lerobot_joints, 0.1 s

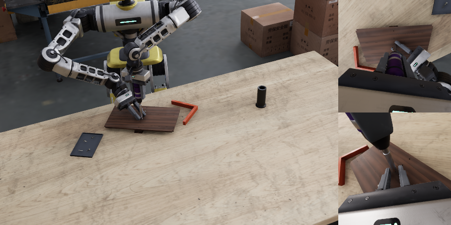R joints 83 27 -125 117 -5 -49 -77, 430 13 35, 63 54 -55, 65 -76 0, 22. L joints 116 10 -121 92 117 -67 36, 435 18 149, 0 0 -100, -53 -85 0, 33. Torso joints 353. Base. Camera 1942 86 1139, -81 3 -59, 9 99 -7
{"right_j1.pos": 83.0, "right_j2.pos": 27.3, "right_j3.pos": -125.0, "right_j4.pos": 117.3, "right_j5.pos": -5.2, "right_j6.pos": -49.5, "right_j7.pos": -77.5, "right_grip.pos": 20, "left_j1.pos": 115.7, "left_j2.pos": 10.5, "left_j3.pos": -120.5, "left_j4.pos": 91.6, "left_j5.pos": 117.0, "left_j6.pos": -66.6, "left_j7.pos": 36.2, "left_grip.pos": 30, "t1.pos": 352.6, "forward.pos": 0.0, "left.pos": 0.0, "turn_left.pos": 0.0}

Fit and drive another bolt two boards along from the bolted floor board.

{"right_j1.pos": 82.9, "right_j2.pos": 27.2, "right_j3.pos": -125.2, "right_j4.pos": 117.2, "right_j5.pos": -5.0, "right_j6.pos": -49.3, "right_j7.pos": -77.5, "right_grip.pos": 20, "left_j1.pos": 115.3, "left_j2.pos": 10.3, "left_j3.pos": -120.3, "left_j4.pos": 90.8, "left_j5.pos": 117.2, "left_j6.pos": -66.8, "left_j7.pos": 35.7, "left_grip.pos": 14, "t1.pos": 352.5, "forward.pos": 0.0, "left.pos": 0.0, "turn_left.pos": 0.0}
